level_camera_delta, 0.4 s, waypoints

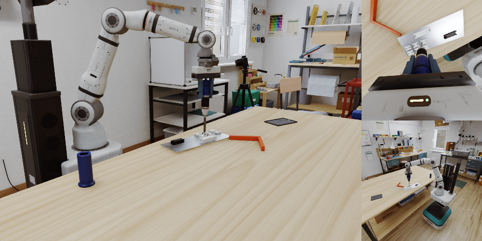R 104 194 1154, 0 100 0, -92 0 -38, 33. Base. Camera 1147, 0 25 97, 100 0 0

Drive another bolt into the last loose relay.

R499506498500500500467 B500500500
